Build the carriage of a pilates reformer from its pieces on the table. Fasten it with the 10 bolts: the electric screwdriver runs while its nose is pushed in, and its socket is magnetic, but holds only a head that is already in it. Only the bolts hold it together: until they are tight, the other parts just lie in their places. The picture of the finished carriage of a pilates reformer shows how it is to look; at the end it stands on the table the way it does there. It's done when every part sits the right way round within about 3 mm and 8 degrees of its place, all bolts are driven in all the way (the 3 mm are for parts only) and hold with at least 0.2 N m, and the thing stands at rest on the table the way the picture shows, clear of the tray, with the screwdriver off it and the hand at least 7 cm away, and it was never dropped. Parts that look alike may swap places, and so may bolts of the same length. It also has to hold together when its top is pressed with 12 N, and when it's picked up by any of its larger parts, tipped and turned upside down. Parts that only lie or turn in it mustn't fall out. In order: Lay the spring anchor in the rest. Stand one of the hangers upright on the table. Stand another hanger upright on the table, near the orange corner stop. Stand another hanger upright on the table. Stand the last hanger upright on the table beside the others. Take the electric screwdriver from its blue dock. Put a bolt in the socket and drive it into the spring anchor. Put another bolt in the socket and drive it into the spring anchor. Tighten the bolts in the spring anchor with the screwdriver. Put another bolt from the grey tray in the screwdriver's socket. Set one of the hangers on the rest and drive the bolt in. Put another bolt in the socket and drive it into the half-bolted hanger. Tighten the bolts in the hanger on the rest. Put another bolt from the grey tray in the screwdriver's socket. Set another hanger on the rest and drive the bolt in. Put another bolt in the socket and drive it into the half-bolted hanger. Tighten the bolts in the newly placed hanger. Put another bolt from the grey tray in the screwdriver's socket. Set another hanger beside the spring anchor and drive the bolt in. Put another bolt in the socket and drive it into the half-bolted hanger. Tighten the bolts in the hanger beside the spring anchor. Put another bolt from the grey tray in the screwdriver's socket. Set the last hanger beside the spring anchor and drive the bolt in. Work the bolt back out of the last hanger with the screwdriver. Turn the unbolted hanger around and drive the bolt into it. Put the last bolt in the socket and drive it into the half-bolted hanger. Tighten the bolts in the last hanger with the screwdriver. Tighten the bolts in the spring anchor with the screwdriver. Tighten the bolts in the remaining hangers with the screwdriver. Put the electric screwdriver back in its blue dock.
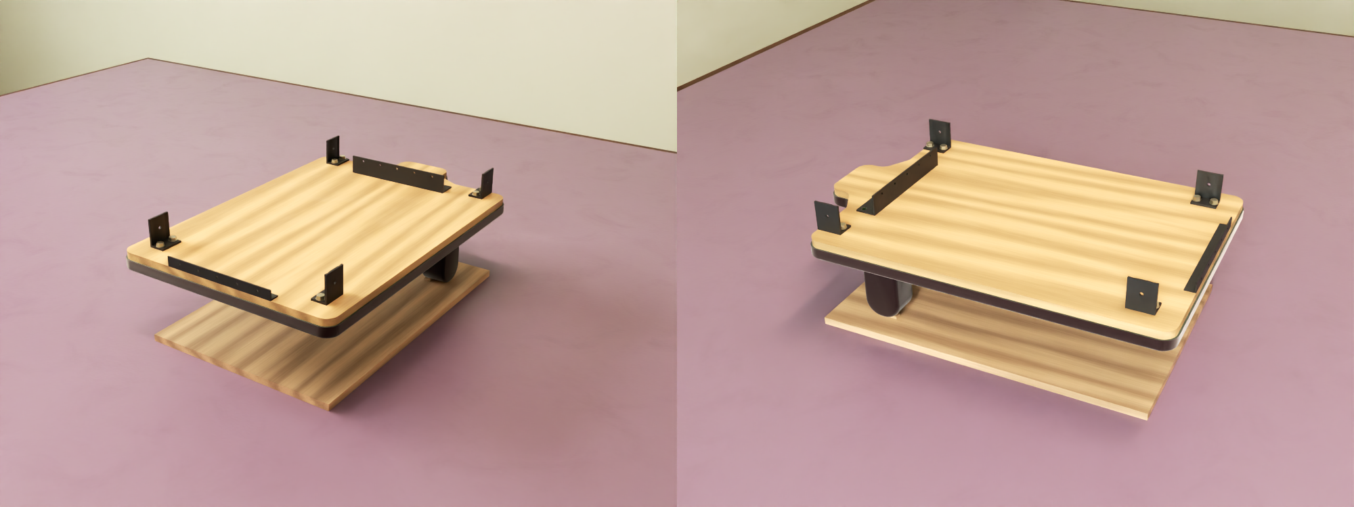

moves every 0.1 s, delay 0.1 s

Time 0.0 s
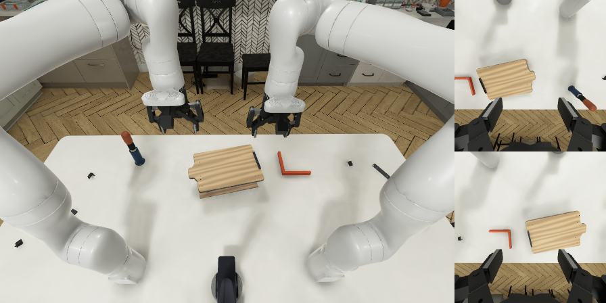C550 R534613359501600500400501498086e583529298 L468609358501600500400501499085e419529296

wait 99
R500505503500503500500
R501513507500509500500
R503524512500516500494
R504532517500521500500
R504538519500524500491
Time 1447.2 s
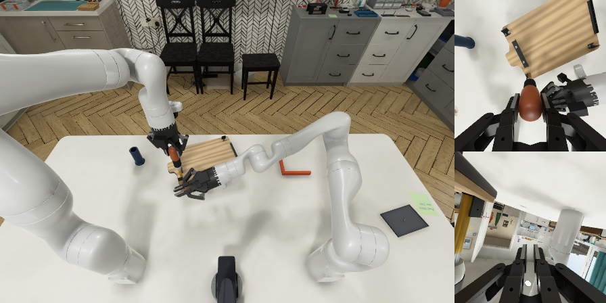C550 R458670341407522470536530412011e604636390 L454641364501600504599499487034e420529297

hold
hold
hold
hold
hold
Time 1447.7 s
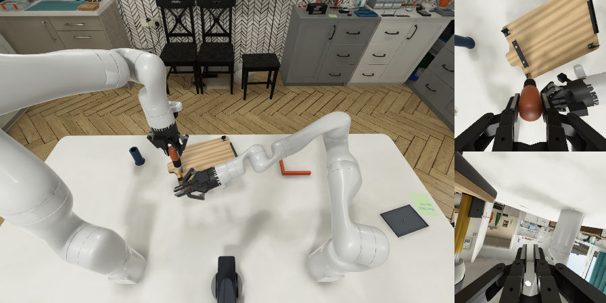C550 R458670341407522470536530412011e604636390 L454641364501600504599499487034e420529297

hold
hold
hold
hold
hold
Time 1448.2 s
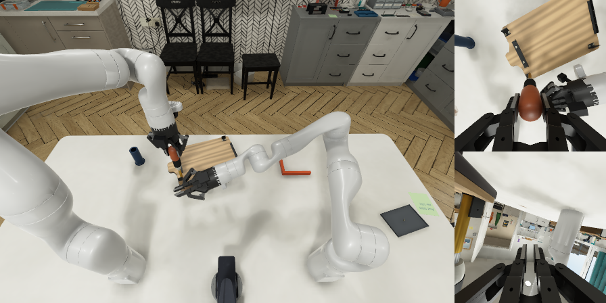C550 R458670341407522470536530412011e604636390 L454641364501600504599499487034e420529297

hold
hold
hold
hold
hold
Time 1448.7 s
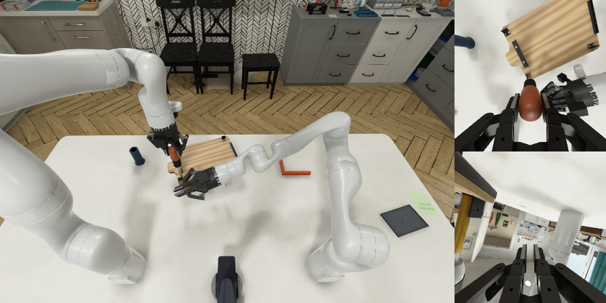C550 R458670341407522470536530412011e604636390 L454641364501600504599499487034e420529297

hold
hold
hold
hold
hold
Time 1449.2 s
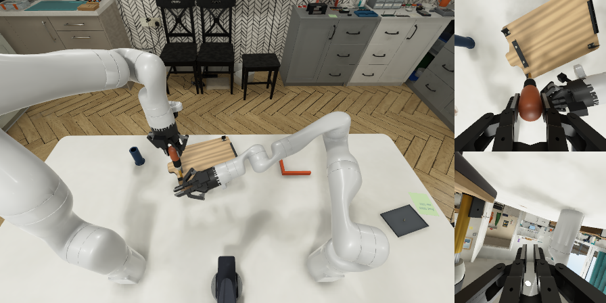C550 R458670341407522470536530412011e604636390 L454641364501600504599499487034e420529297

hold
hold
hold
hold
hold
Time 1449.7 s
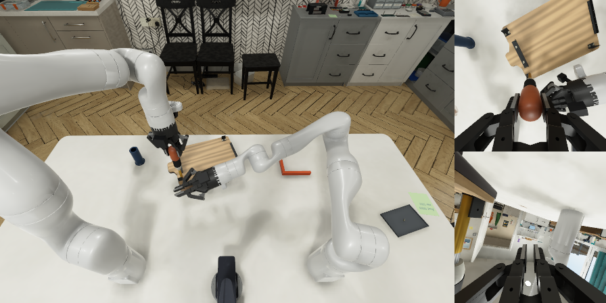C550 R458670341407522470536530412011e604636390 L454641364501600504599499487034e420529297

hold
hold
hold
hold
hold
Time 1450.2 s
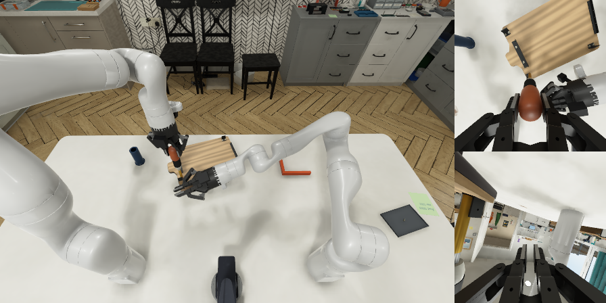C550 R458670341407522470536530412011e604636390 L454641364501600504599499487034e420529297

hold
hold
hold
hold
hold
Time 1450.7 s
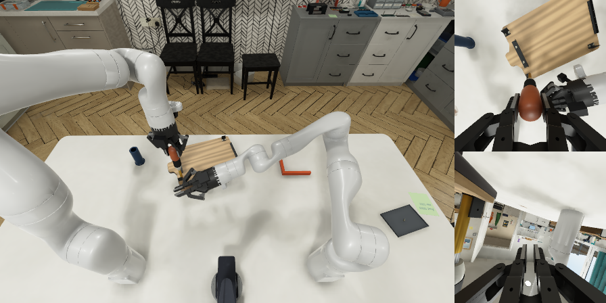C550 R458670341407522470536530412011e604636390 L454641364501600504599499487034e420529297

hold
hold
hold
hold
hold
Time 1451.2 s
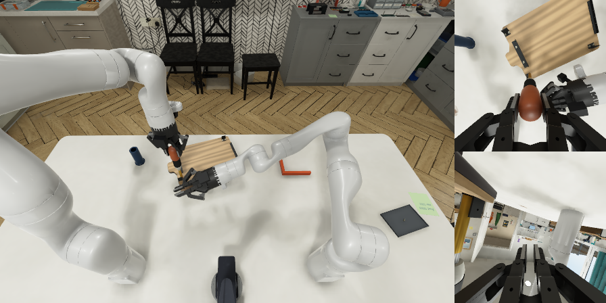C550 R458670341407522470536530412011e604636390 L454641364501600504599499487034e420529297

hold
hold
hold
hold
hold
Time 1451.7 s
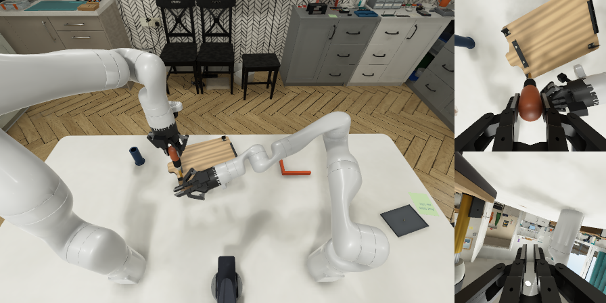C550 R458670341407522470536530412011e604636390 L454641364501600504599499487034e420529297

hold
hold
hold
hold
hold
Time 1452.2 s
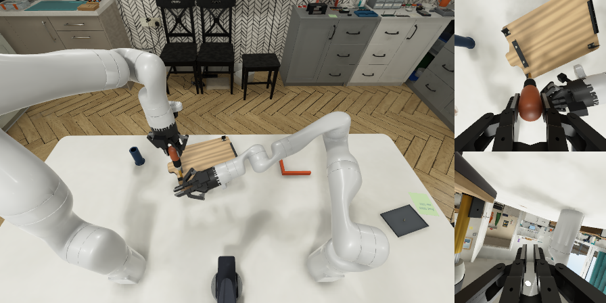C550 R458670341407522470536530412011e604636390 L454641364501600504599499487034e420529297

hold
hold
hold
hold
hold
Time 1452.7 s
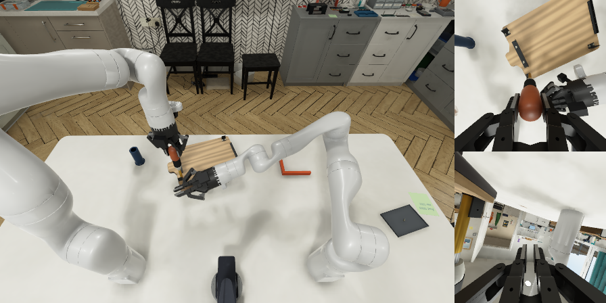C550 R458670341407522470536530412011e604636390 L454641364501600504599499487034e420529297

hold
hold
hold
hold
hold
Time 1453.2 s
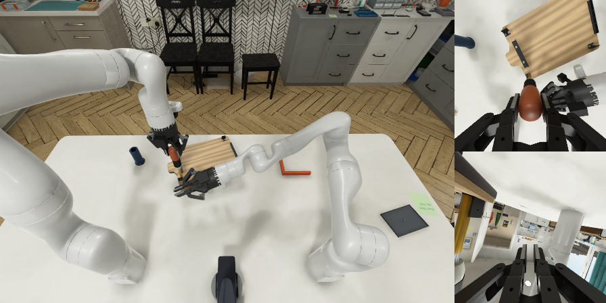C550 R458670341407522470536530412011e604636390 L454641364501600504599499487034e420529297

hold
hold
hold
hold
hold
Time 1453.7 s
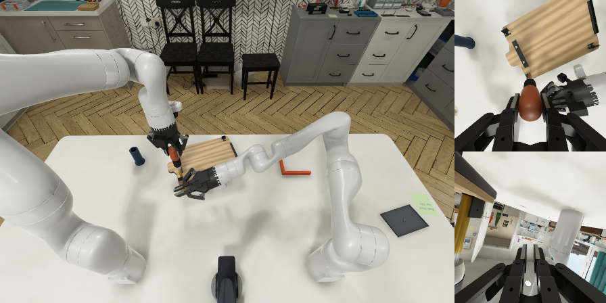C550 R458670341407522470536530412011e604636390 L454640364501600504599499487034e420529297

hold
hold
hold
hold
hold
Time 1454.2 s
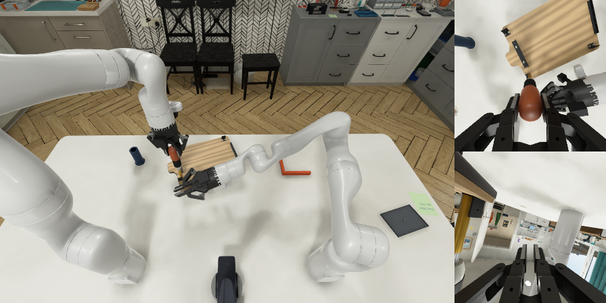C550 R458670341407522470536530412011e604636390 L454641364501600504599499487034e420529297

hold
hold
hold
hold
hold
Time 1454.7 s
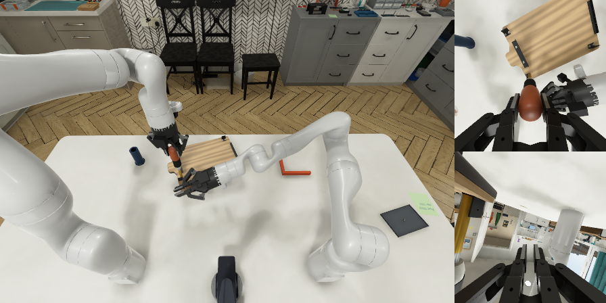C550 R458670341407522470536530412011e604636390 L454641364501600504599499487034e420529297

hold
hold
hold
hold
hold
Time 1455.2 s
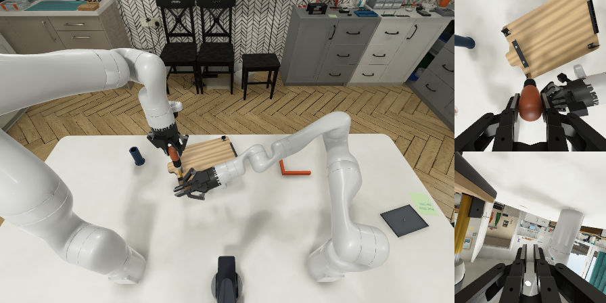C550 R458670341407522470536530412011e604636390 L454641364501600504599499487034e420529297

hold
hold
hold
hold
hold
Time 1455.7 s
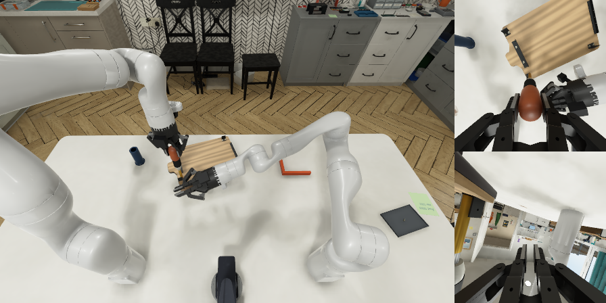C550 R458670341407522470536530412011e604636390 L454641364501600504599499487034e420529297

hold
hold
hold
hold
hold
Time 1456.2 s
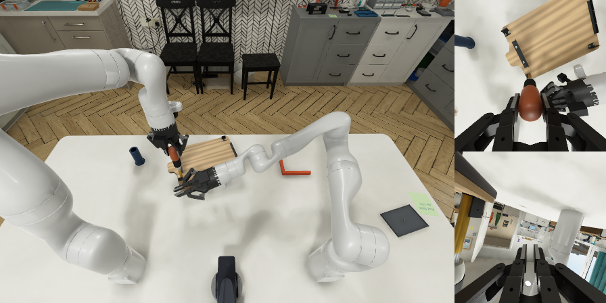C550 R458670341407522470536530412011e604636390 L454641364501600504599499487034e420529297

hold
hold
hold
hold
hold
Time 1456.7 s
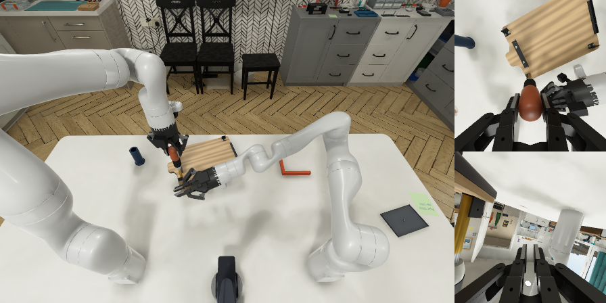C550 R458670341407522470536530412011e604636390 L454641364501600504599499487034e420529297

hold
hold
hold
hold
hold
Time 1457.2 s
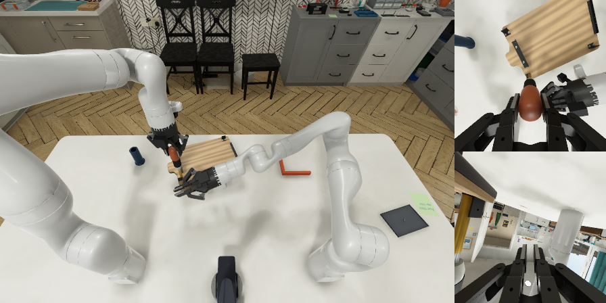C550 R458670341407522470536530412011e604636390 L454641364501600504599499487034e420529297

hold
hold
hold
L501502500
L501506500
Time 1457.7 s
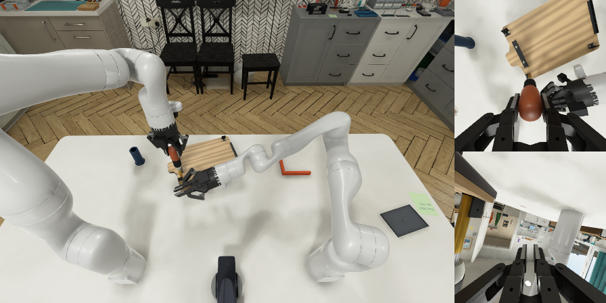C550 R458670341407522470536530412011e604636390 L454641364501600504599499487034e420529297

L500506500
hold
L500502500
L500498500
L500497500
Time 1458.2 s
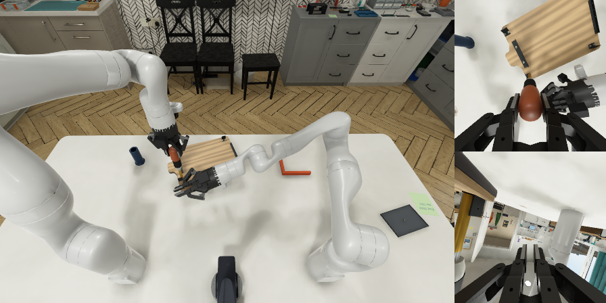C550 R458670341407522470536530412011e604636390 L454641364501600503599499487034e421529298

L499497500501500499500
hold
L500497501
hold
hold
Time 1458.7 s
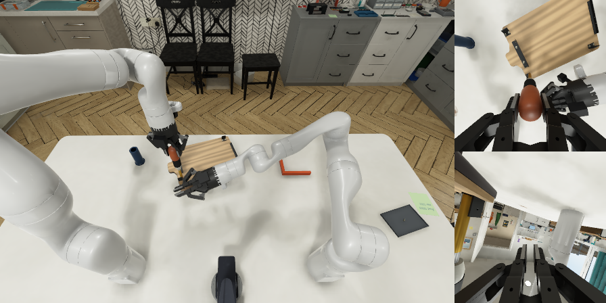C550 R458670341407522470536530412011e604636390 L454641364502600504599499487034e420529297

hold
hold
hold
hold
hold
